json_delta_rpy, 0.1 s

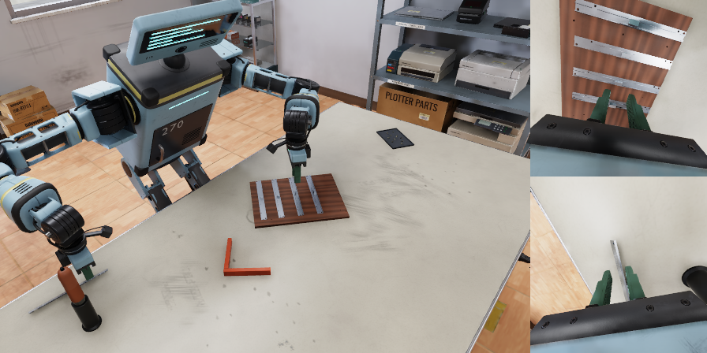R 325 -540 48, -18 2 -98, 98 -12 -18, 25. L 536 125 92, -1 0 -100, -75 66 1, 30. Base. Camera 1196 -687 851, -57 57 -59, 73 68 -5

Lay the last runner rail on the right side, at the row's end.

{"right": {"position": {"x": 0.0, "y": -0.5, "z": -2.0}}}
